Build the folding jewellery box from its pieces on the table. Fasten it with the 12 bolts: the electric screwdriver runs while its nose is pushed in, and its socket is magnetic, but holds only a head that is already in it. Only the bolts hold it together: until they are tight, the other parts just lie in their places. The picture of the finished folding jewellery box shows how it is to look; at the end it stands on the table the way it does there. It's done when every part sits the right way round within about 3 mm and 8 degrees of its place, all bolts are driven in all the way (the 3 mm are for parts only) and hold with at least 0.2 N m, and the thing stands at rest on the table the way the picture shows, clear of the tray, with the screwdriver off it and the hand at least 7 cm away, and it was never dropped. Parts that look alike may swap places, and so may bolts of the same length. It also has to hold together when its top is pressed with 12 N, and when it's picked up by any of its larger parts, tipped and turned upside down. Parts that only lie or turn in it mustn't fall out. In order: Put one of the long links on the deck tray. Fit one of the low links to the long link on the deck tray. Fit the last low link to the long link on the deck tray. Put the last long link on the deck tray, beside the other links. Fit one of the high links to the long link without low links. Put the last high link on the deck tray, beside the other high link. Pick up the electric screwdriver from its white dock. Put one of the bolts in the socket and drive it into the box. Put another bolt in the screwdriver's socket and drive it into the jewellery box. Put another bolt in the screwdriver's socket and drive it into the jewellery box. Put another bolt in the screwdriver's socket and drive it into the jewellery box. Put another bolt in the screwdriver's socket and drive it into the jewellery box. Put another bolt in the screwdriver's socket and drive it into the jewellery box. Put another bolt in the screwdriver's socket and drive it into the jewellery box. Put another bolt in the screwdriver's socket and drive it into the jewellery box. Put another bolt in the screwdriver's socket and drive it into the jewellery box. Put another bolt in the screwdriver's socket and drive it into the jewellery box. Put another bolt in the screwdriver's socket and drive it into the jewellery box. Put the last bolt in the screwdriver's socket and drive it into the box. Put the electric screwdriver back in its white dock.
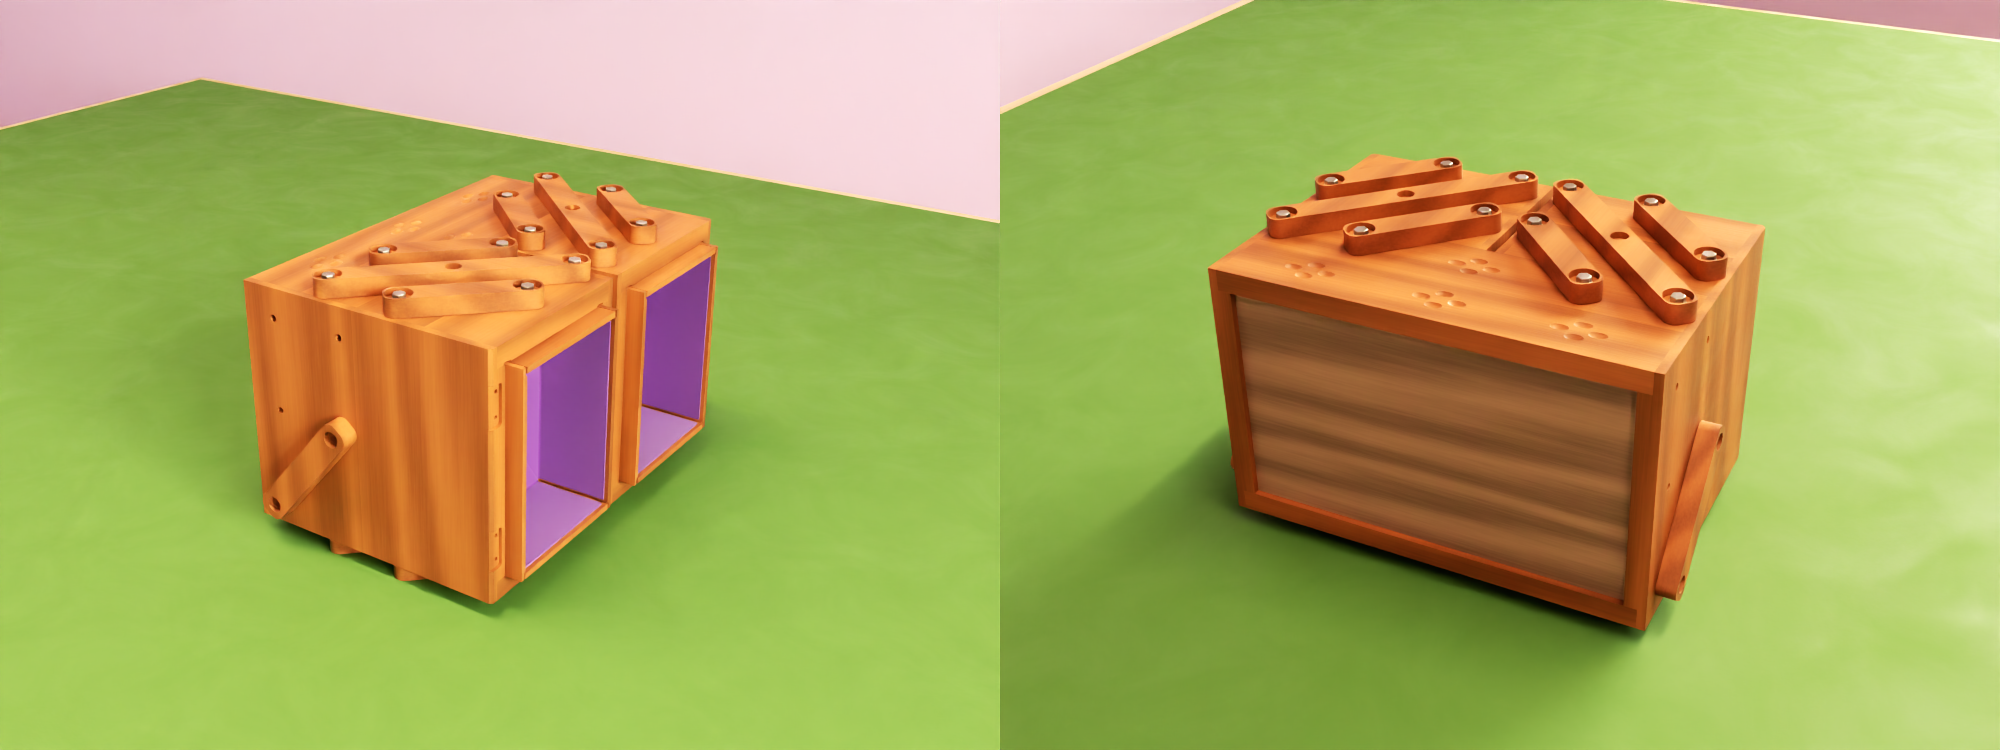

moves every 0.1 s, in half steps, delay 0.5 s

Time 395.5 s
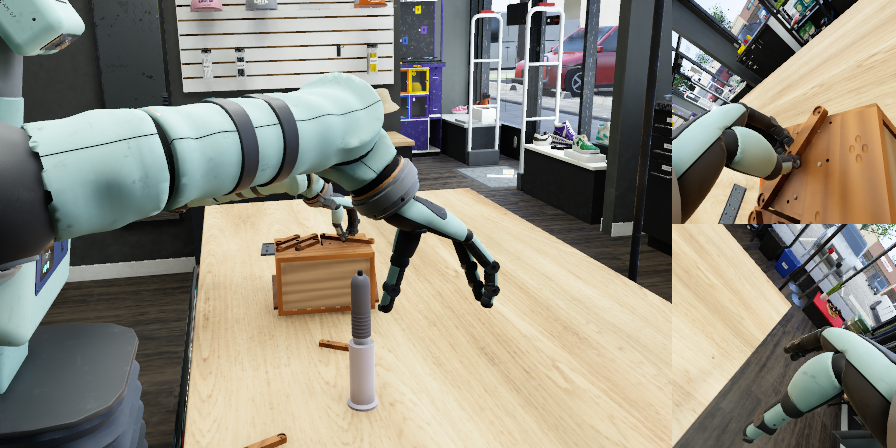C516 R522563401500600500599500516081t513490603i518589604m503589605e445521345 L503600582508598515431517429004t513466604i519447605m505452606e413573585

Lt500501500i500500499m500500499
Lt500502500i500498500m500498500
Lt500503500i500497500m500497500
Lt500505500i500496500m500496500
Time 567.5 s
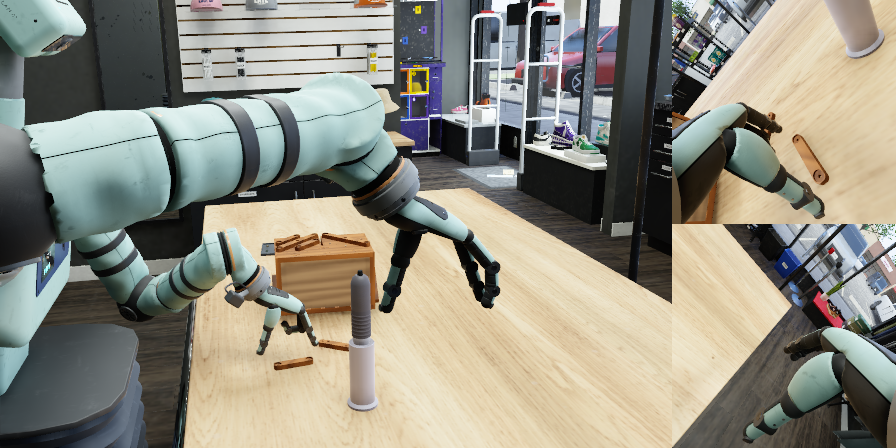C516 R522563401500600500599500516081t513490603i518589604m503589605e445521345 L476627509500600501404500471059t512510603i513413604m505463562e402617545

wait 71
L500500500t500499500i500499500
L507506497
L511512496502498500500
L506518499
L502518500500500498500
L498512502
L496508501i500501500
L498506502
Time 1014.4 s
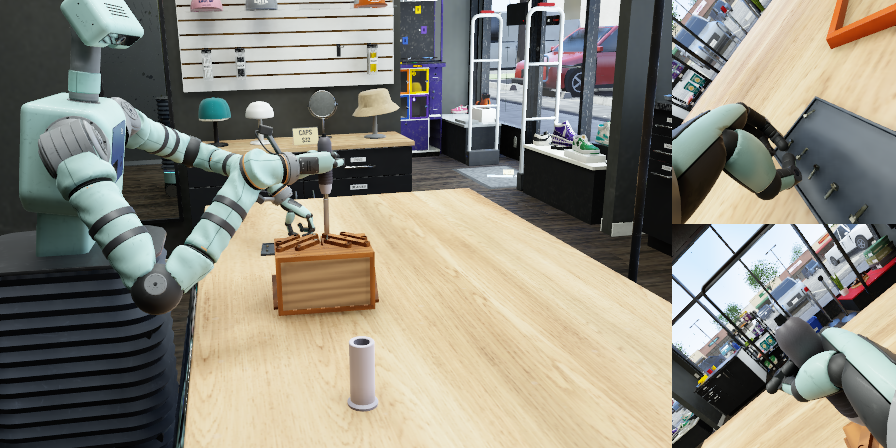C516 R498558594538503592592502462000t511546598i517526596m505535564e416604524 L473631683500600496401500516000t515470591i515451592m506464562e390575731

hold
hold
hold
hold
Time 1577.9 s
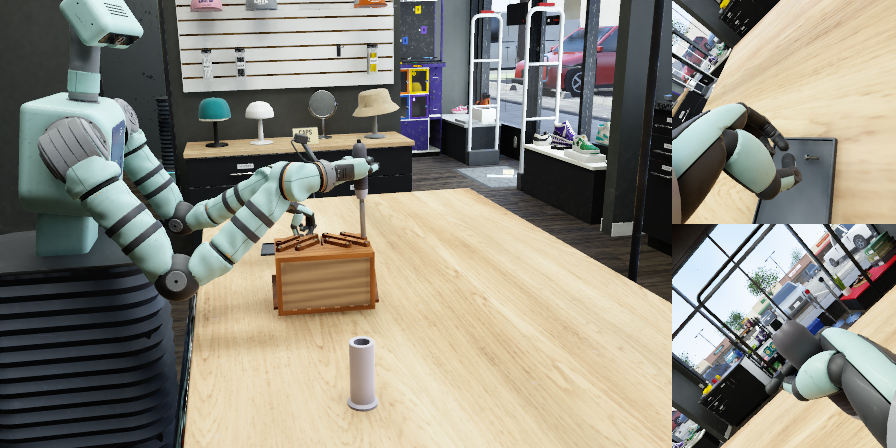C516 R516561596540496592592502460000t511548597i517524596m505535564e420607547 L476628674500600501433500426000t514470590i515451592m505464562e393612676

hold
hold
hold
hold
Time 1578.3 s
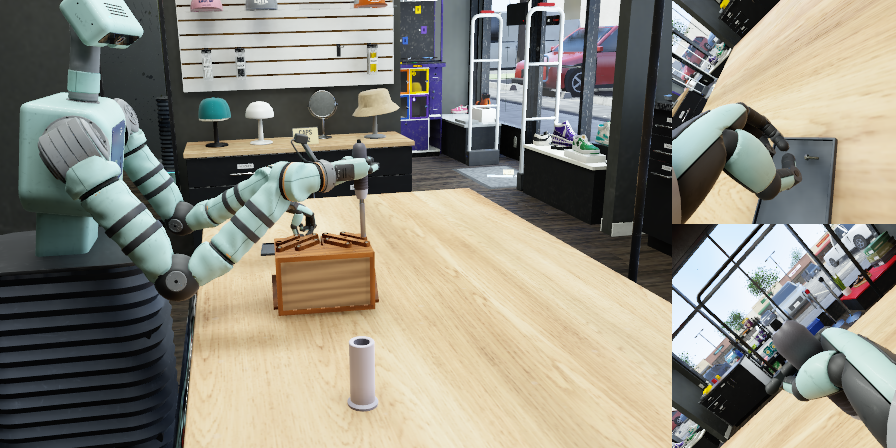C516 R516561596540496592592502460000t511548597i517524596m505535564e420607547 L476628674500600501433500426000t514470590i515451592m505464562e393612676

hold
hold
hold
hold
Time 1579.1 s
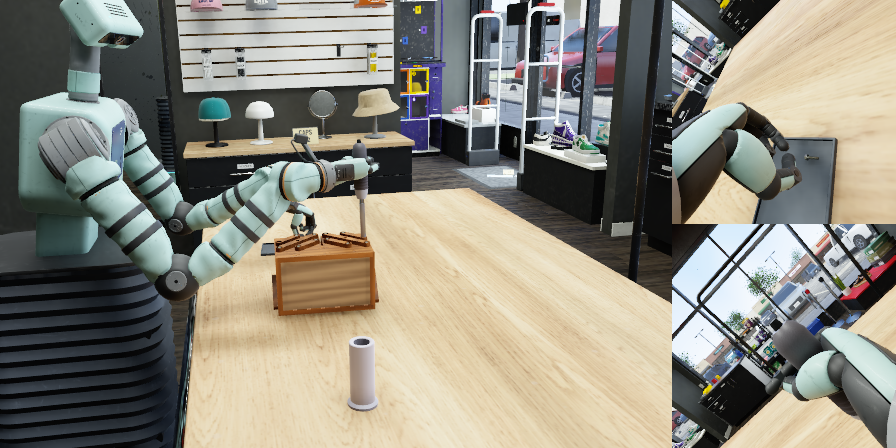C516 R516561596540496592592502460000t511548597i517524596m505535564e420607547 L476628674500600501433500426000t514470590i515451592m505464562e393612676

L500498500502514498500
L500498502501522496500e492498544
L498500502501528496500
L498502500501532494500
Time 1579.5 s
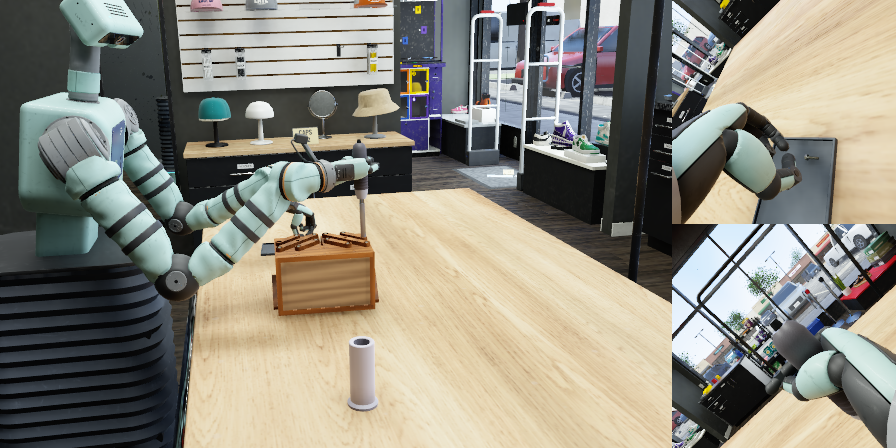C516 R516561596540496592592502460000t511548597i517524596m505535564e420607547 L476628674500600501433500426000t514470590i515451592m505464562e393612676

L498504500501534494500
L498504500501534494500
L500502498501534492500e484486557
L500502500499534492500
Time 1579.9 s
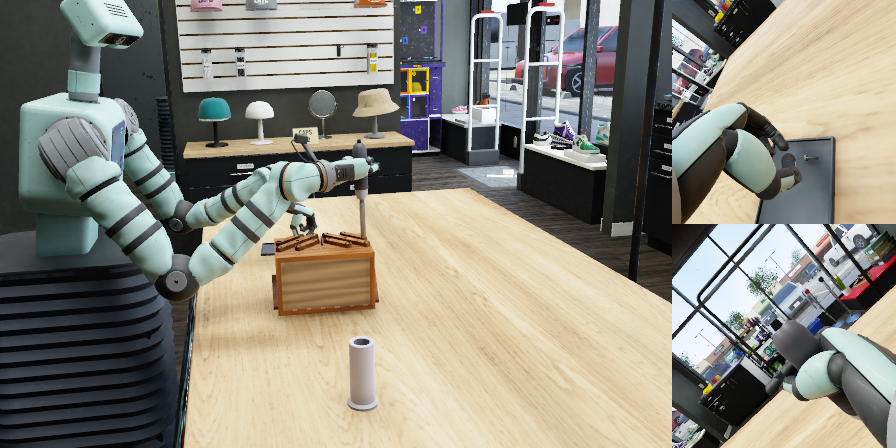C516 R516561596540496592592502461000t511548597i517524596m505535564e420607547 L476628674502600502424502435000t514470590i515451592m505464562e391611684

Rt506510495 L498504502499534494500
L500504500499530494500
L500502500499526494500
L500500498499520496500
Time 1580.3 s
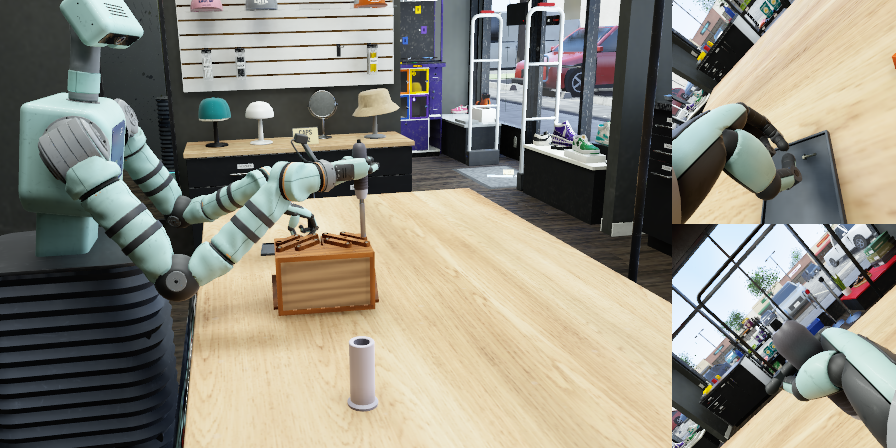C516 R516561596540496592592502461000t511548597i517524596m505535564e420607547 L476629674507600502410507457000t514470590i515451592m505464562e387610696

L500500498498514498500
L500498500498506498500
hold
hold
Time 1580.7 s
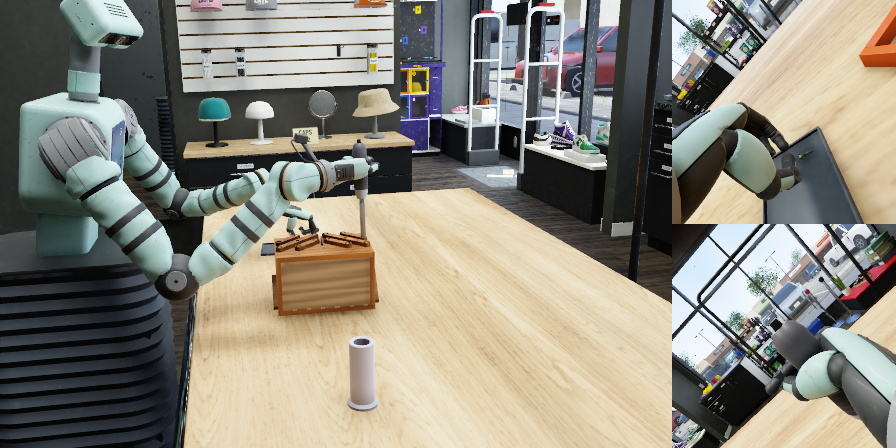C516 R516561596540496592592502461000t511548597i517524596m505535564e420607547 L477631674512599500403512479000t514470590i515451592m505464562e384607705

hold
hold
hold
hold
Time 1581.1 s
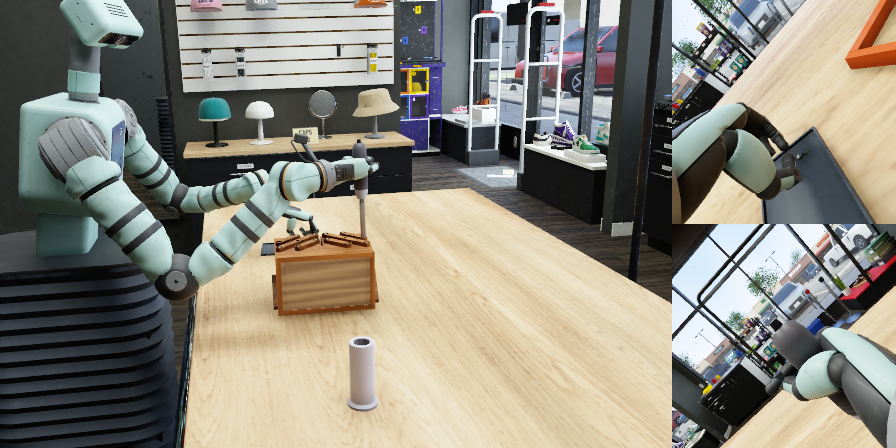C516 R516561596540496592592502460000t511548597i517524596m505535564e420607547 L477631674514599498402514487000t514470590i515451592m505464562e383606707

hold
hold
hold
hold
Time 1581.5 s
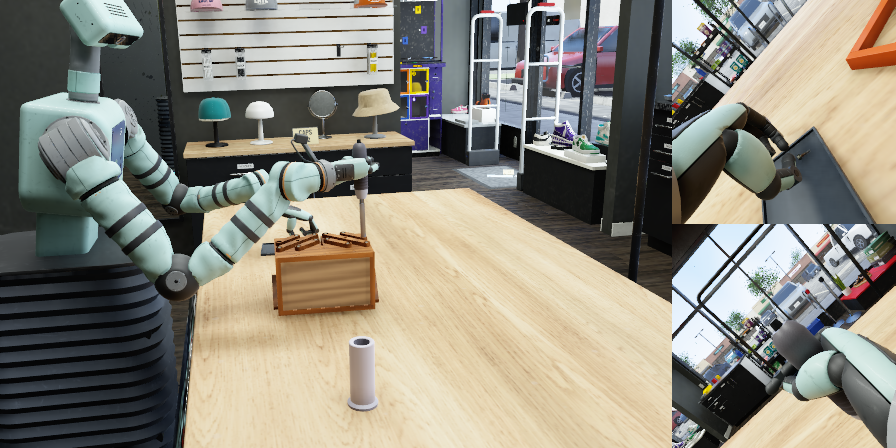C516 R516561596540496592592502460000t511548597i517524596m505535564e420607547 L477631674514599498402514487000t514470590i515451592m505464562e383606707

hold
hold
hold
hold
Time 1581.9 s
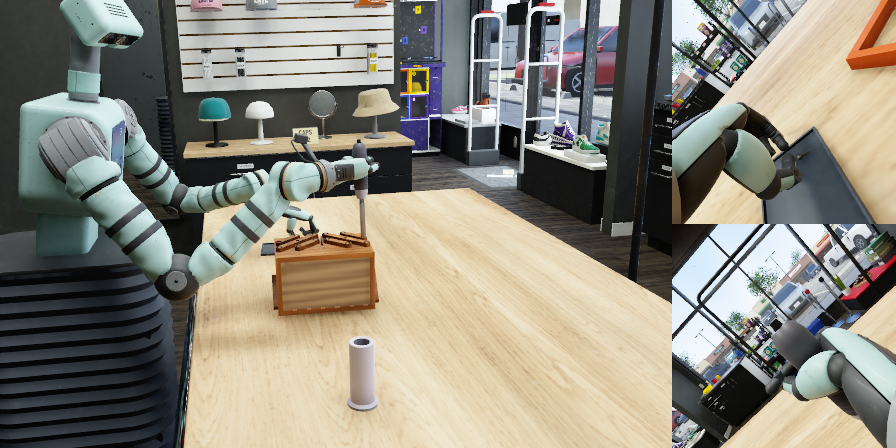C516 R516561596540496592592502460000t511548597i517524596m505535564e420607547 L477631674514599498402514487000t514470590i515451592m505464562e383606707

hold
hold
hold
hold
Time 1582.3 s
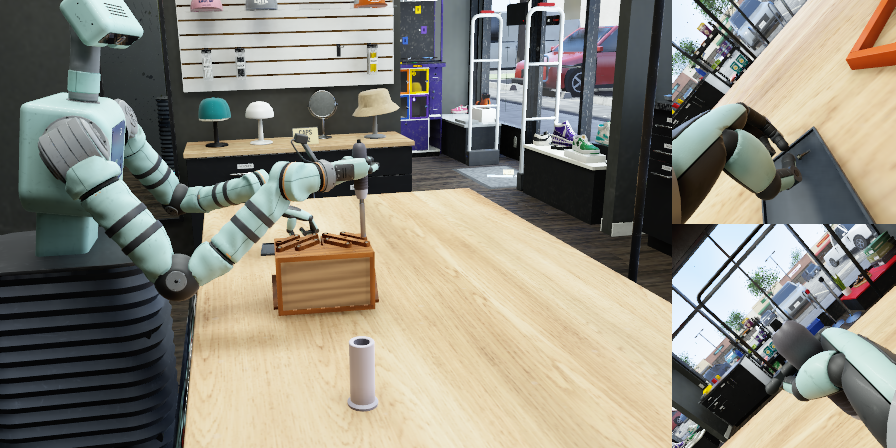C516 R516561596540496592592502460000t511548597i517524596m505535564e420607547 L477631674514599498402514487000t514470590i515451592m505464562e383606707

hold
hold
hold
hold
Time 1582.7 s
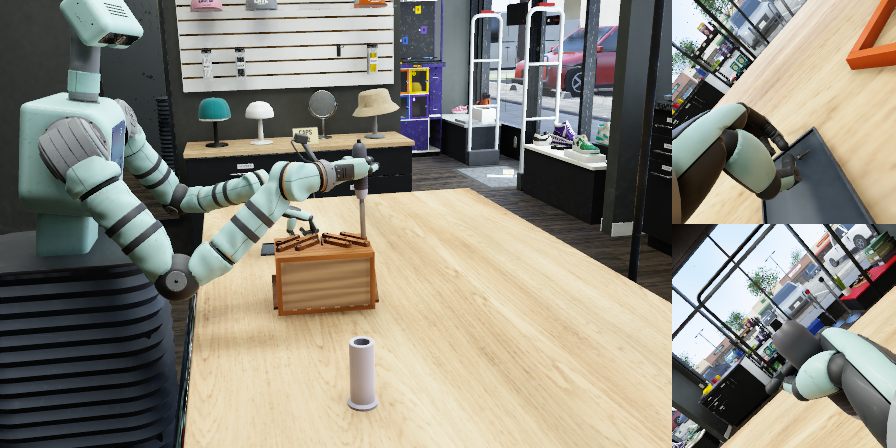C516 R516561596540496592592502461000t511548597i517524596m505535564e420607547 L477631674514599498402514487000t514470590i515451592m505464562e383606707

hold
hold
hold
hold
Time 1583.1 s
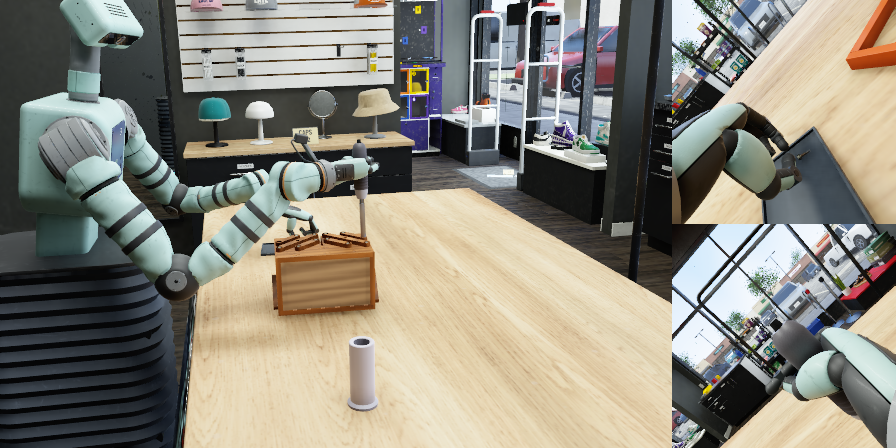C516 R516561596540496592592502461000t511548597i517524596m505535564e420607547 L477631674514599498402514487000t514470590i515451592m505464562e383606707

hold
L500498498
L501504494
L504508489500498500500
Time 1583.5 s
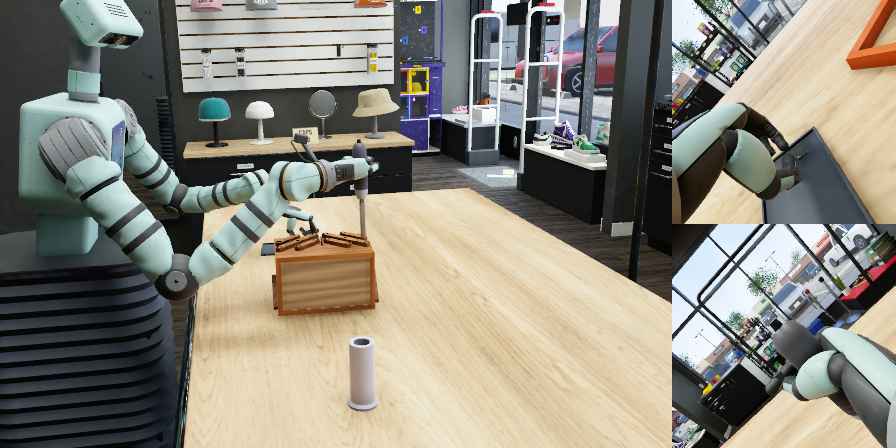C516 R516561596540496592592502461000t511548597i517524596m505535564e420607547 L477631674514599498402514487000t514470590i515451592m505464562e383606707

L506508487
L506510487502498498500
L503510493
L500510498500498500500
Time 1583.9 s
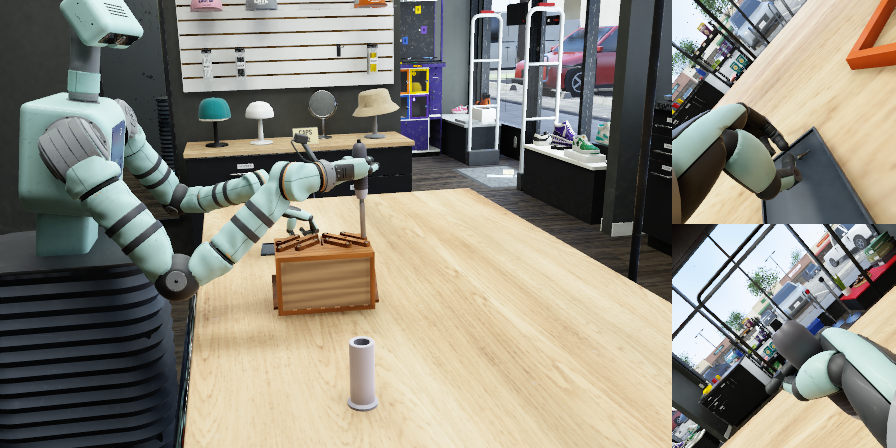C516 R516561596540496592592502460000t511548597i517524596m505535564e420607547 L477631674514599498402514487000t514470590i515451592m505464562e384606707

hold
hold
hold
hold
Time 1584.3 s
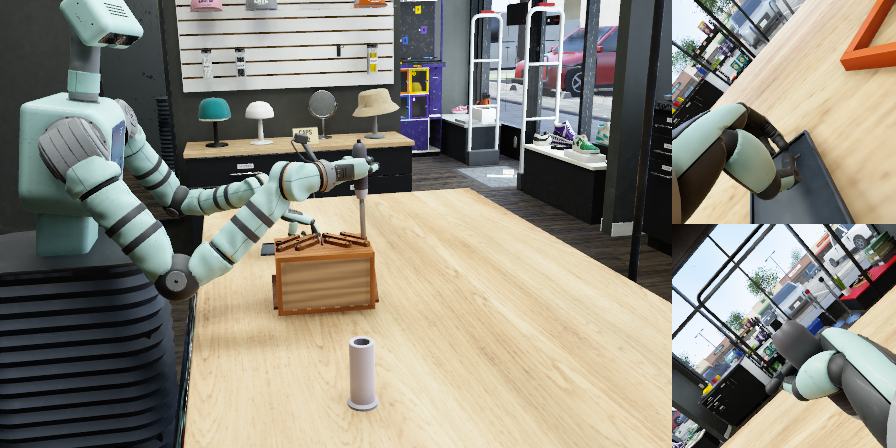C516 R516561596540496592592502460000t511548597i517524596m505535564e420607547 L478634671515599499402514486000t514470590i515451592m505464562e384607704

hold
L500498500
hold
hold
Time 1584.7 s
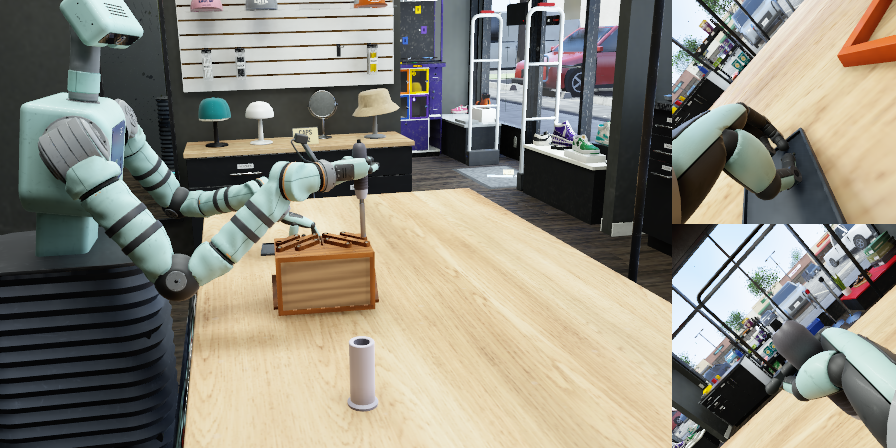C516 R516561596540496592592502460000t511548597i517524596m505535564e420607547 L478635671515599499402514485000t514470590i515451592m505464562e384607704

hold
hold
hold
hold
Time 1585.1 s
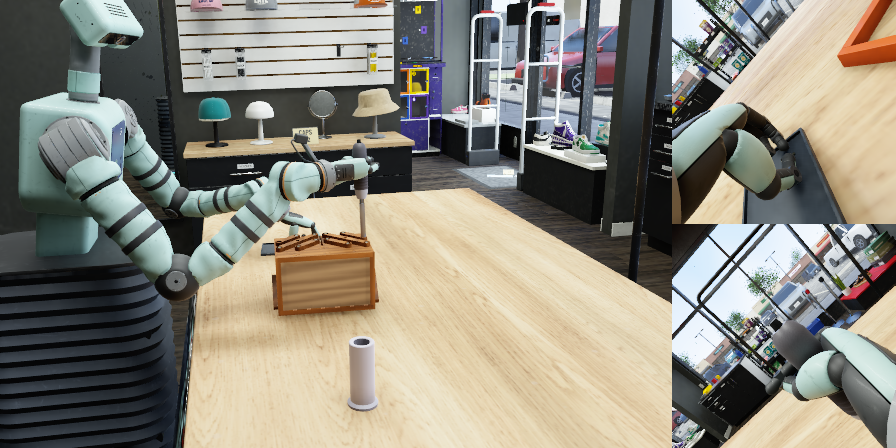C516 R516561596540496592592502461000t511548597i517524596m505535564e420607547 L478635671515599499402514485000t514470590i515451592m505464562e384607704

hold
hold
hold
L500500498
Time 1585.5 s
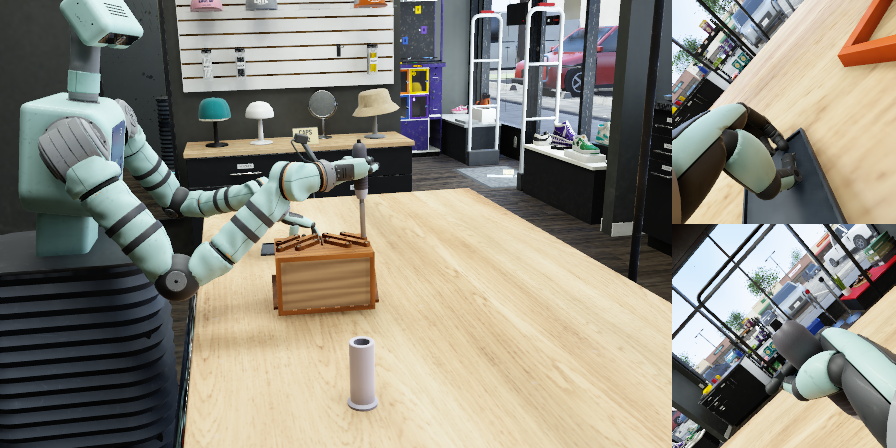C516 R516561596540496592592502461000t511548597i517524596m505535564e420607547 L478635671515599499402514485000t514470590i515451592m505464562e384607704

L500502498
hold
hold
L500500500
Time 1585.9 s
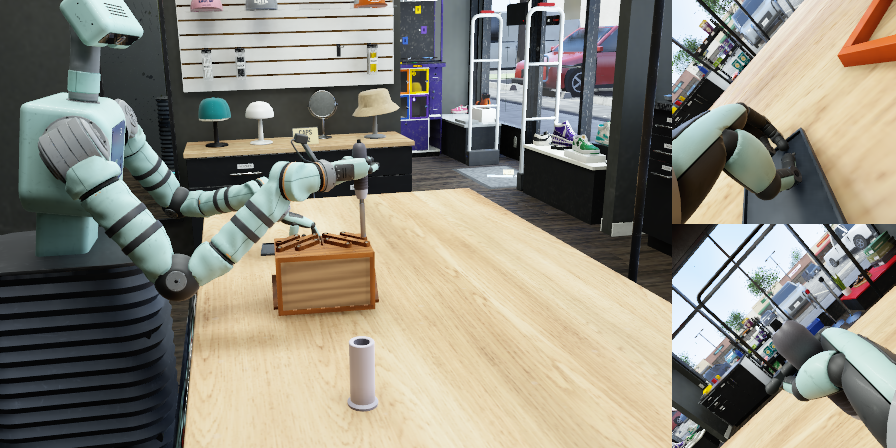C516 R516561596540496592592502461000t511548597i517524596m505535564e420607547 L478635671515599499402514485000t514470590i515451592m505464562e384607704

Lt500498500i500503500
Lt500495500i500505500
hold
Li501505499
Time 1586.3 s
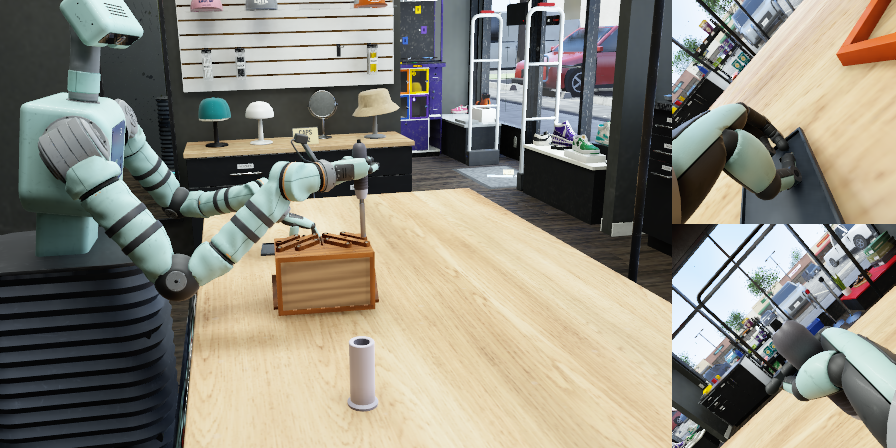C516 R516561596540496592592502460000t511548597i517524596m505535564e420607547 L479636671515599499402514485000t514470590i515451592m505464562e384607704

Lt500501500i500501499
Lt500500499i500502498m500500499
L498500498m500500498
Li500502499m500500497
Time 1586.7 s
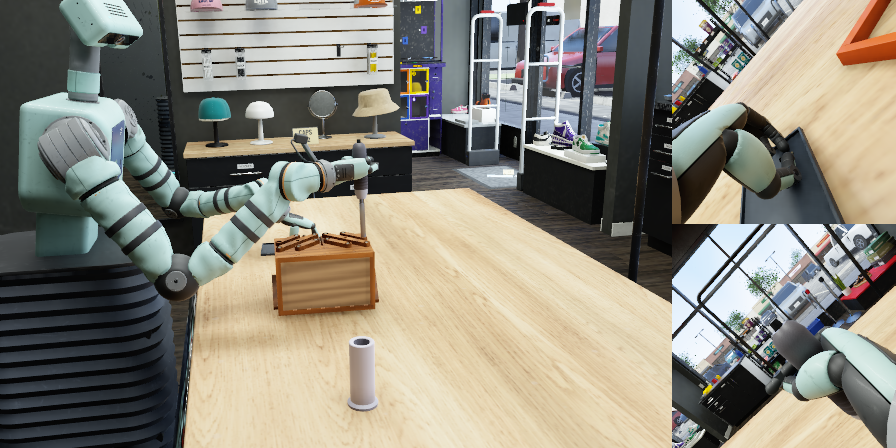C516 R516561596540496592592502460000t511548597i517524596m505535564e420607547 L479636671515599499402514485000t514467590i516454592m505464562e384607704

Li500502500
Lm500500498
hold
Lt501498500
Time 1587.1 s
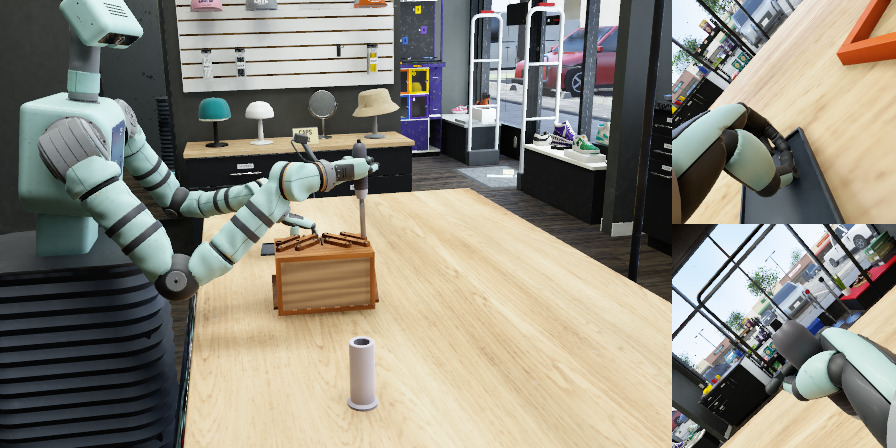C516 R516561596540496592592502461000t511548597i517524596m505535564e420607547 L479636671515599499402514485000t514467590i516455592m505464562e384607704

hold
Lt501499500
hold
hold
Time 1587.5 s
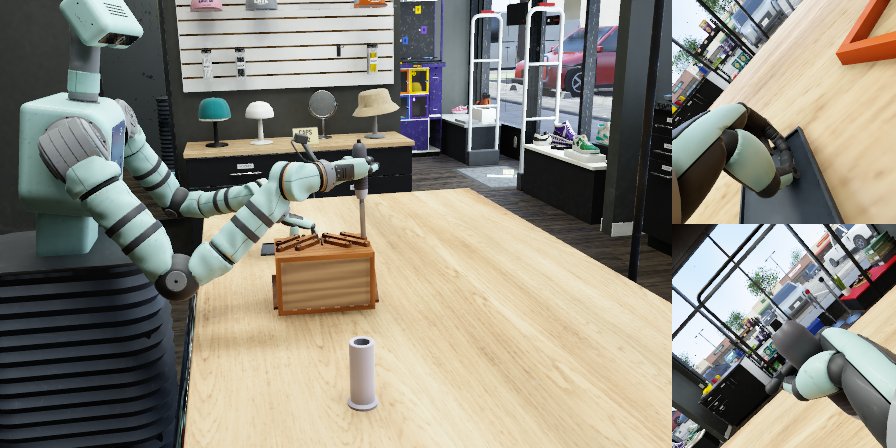C516 R516561596540496592592502461000t511548597i517524596m505535564e420607547 L478636671515599499402514485000t514467590i516456592m505463559e384607704

hold
Le482540434
hold
L498500500
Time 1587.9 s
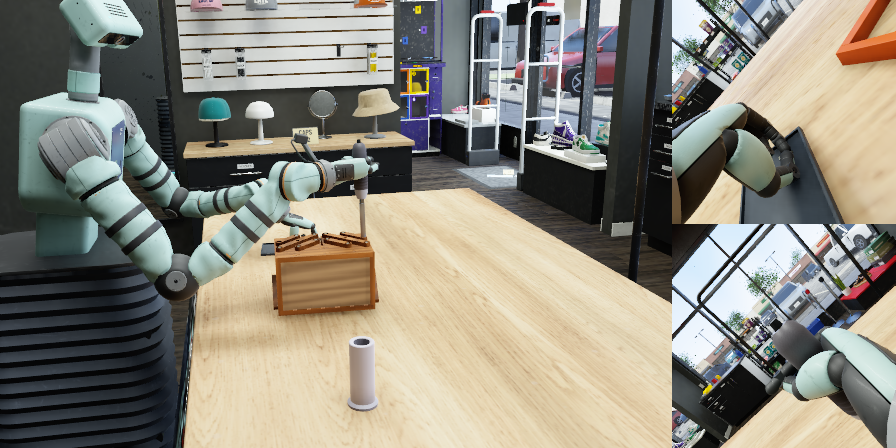C516 R516561596540496592592502461000t511548597i517524596m505535564e420607547 L478636671515599499402514485000t515467590i516456592m505463559e384607704

hold
hold
hold
hold
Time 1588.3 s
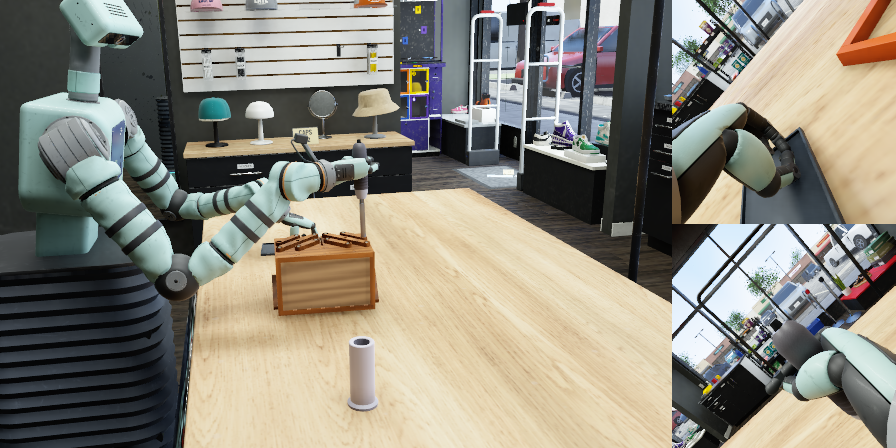C516 R516561596540496592592502461000t511548597i517524596m505535564e420607547 L478636671514599498402514485000t515467590i516456592m505463559e382612696

hold
hold
hold
hold
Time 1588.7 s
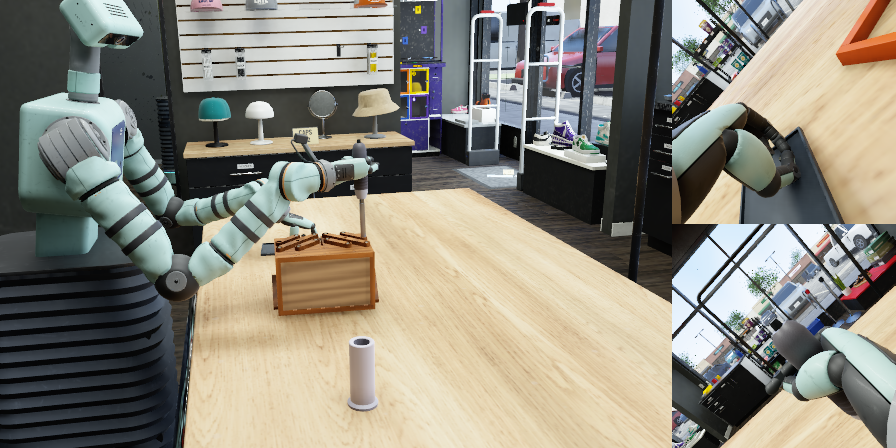C516 R516561596540496592592502460000t511548597i517524596m505535564e420607547 L478636671515599498402514485000t515467590i516456592m505463559e382612696

hold
Li500501500
hold
Lt499498499
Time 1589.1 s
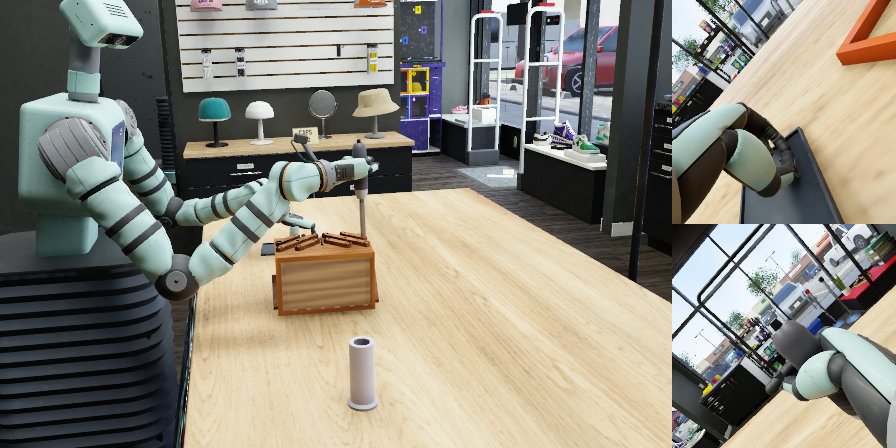C516 R516561596540496592592502461000t511548597i517524596m505535564e420607547 L478636671515599498402514485000t515467590i516456592m505463559e382612696

hold
hold
hold
hold
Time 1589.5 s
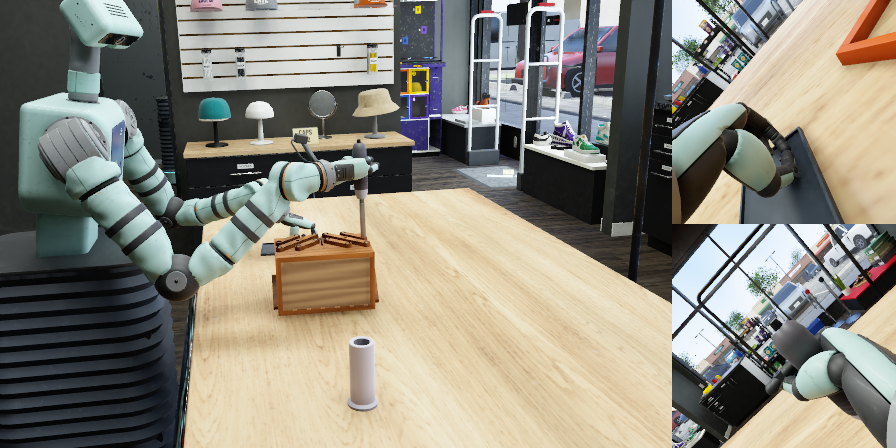C516 R516561596540496592592502461000t511548597i517524596m505535564e420607547 L478636671515599498402514485000t515467590i516456592m505463559e382612696

hold
hold
hold
hold
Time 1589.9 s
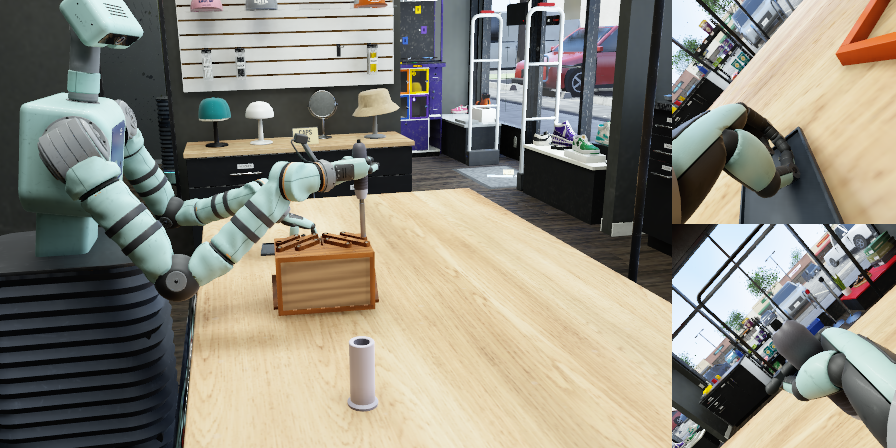C516 R516561596540496592592502461000t511548597i517524596m505535564e420607547 L478636671515599498402514485000t515467590i516456592m505463559e382612696

hold
hold
hold
Lt500498499
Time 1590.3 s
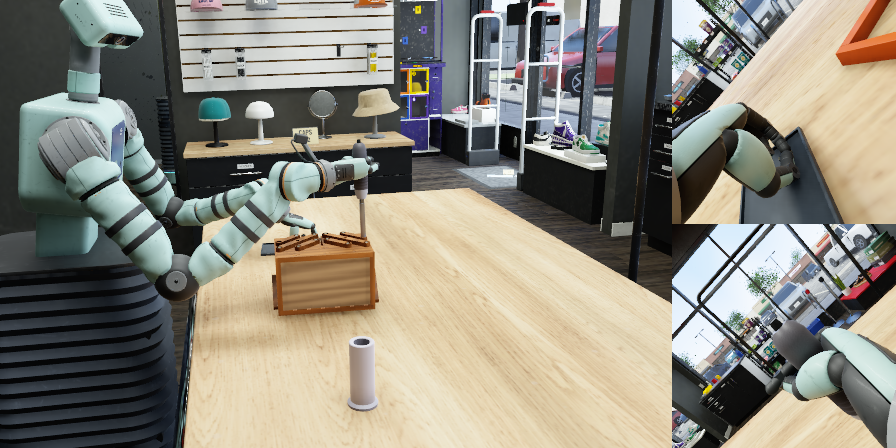C516 R516561596540496592592502461000t511548597i517524596m505535564e420607547 L478636671515599498402514485000t514467590i516456592m505463559e382612696

hold
hold
hold
hold
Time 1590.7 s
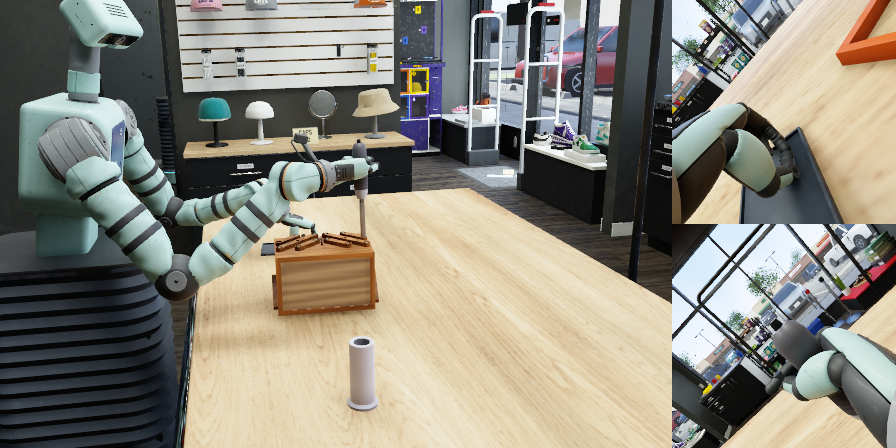C516 R516561596540496592592502461000t511548597i517524596m505535564e420607547 L478636671515599498402514485000t514467590i516456592m505463559e382612696

hold
hold
L500498500
L500490500
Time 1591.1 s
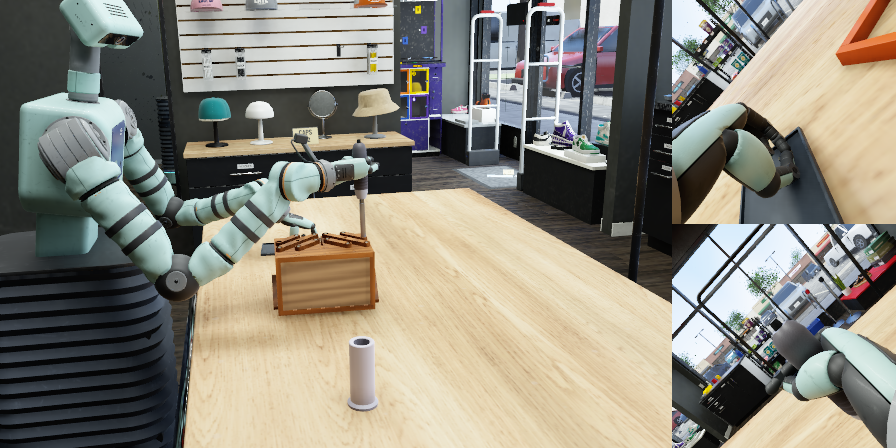C516 R516561596540496592592502461000t511548597i517524596m505535564e420607547 L478636671515599498402514485000t514467590i516456592m505463559e382612696

L498478498
L497456496504502499500
L497436492510504499500
L492430487518506497500
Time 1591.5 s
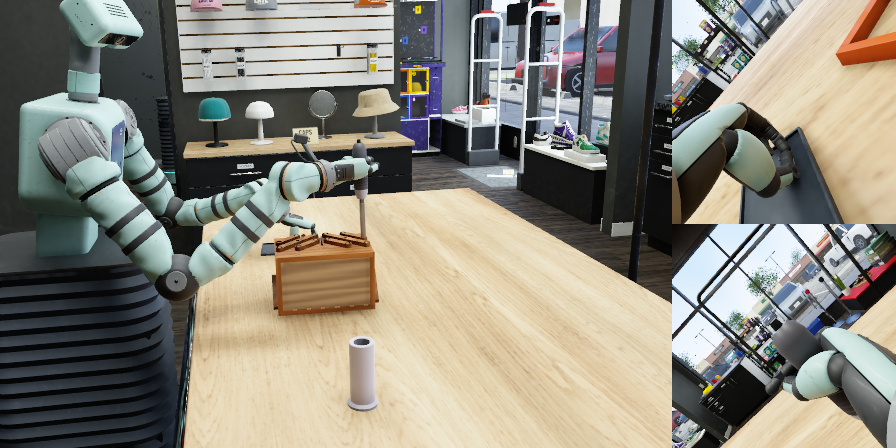C516 R516561596540496592592502461000t511548597i517524596m505535564e420607547 L478636671515599498402514485000t514467590i516456592m505463559e382612696

L489432483526510496500
R500494500 L489442481532512495500
R500478502 L491454481534512495500
R492460511502496500500 L493460483534512495500
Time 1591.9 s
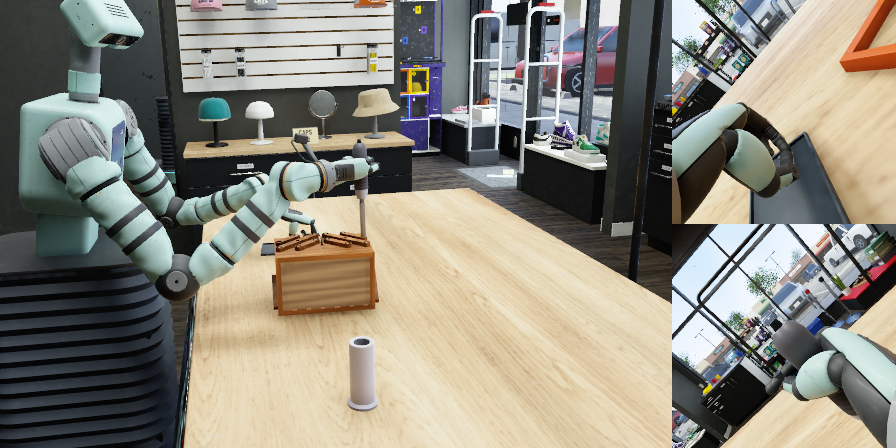C516 R516561596540496592592502461000t511548597i517524596m505535564e420607547 L478629671515599501402515486000t514466590i516456592m505463559e384612695

R479438523502490500500t506510495 L491462483534512495500t501499499e522486501
R467432539502484500500 L489462483534512495500
R461434550500478500500 L490464485534512495500t501498499
R458444557498474500500 L490466485534512495500
